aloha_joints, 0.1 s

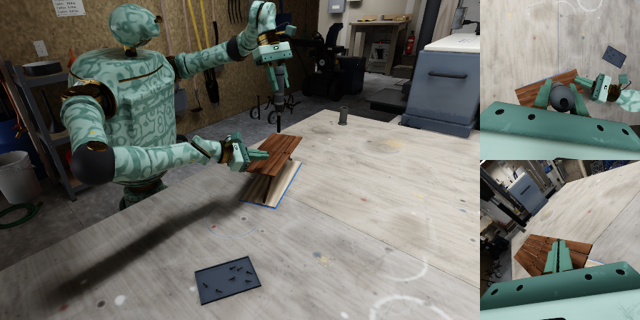R joints 92 49 -104 117 4 -35 -59, 581 -79 175, 73 60 -32, 50 -79 -36, 2. L joints 114 12 -71 69 122 -111 55, 615 10 374, 31 -26 -91, -64 -77 0, 31. Torso joints 252. Base. Camera 782 -847 601, -30 82 -48, 95 31 -6
[1.987, 0.203, -1.244, 1.205, 2.130, -1.940, 0.960, 0.28, 1.606, 0.850, -1.812, 2.049, 0.075, -0.619, -1.038, 0.02, 0.252, 0.000, 0.000, 0.000]

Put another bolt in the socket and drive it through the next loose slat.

[1.989, 0.204, -1.244, 1.206, 2.132, -1.941, 0.960, 0.00, 1.551, 0.802, -1.774, 1.988, -0.190, -0.509, -1.132, 0.00, 0.252, 0.000, 0.000, 0.000]
